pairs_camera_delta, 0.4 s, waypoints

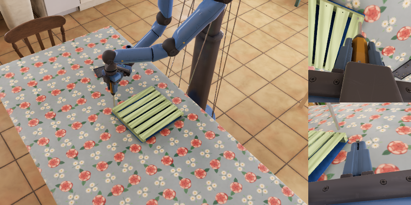R -233 -135 1914, -40 78 -48, -91 -31 26, 2. L -231 -77 1706, -3 68 74, -78 -48 41, 29. Base. Camera 1414, 2 -68 -74

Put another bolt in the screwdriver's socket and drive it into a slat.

R: position x=+1 y=-1 z=+0 rotation rx=+0.0 ry=+0.0 rz=+0.0 grip=-2 | L: position x=+0 y=-78 z=+28 rotation rx=+0.3 ry=+0.2 rz=-0.3 grip=-28 | base forward=+0 left=+0 turn_left=+0.0
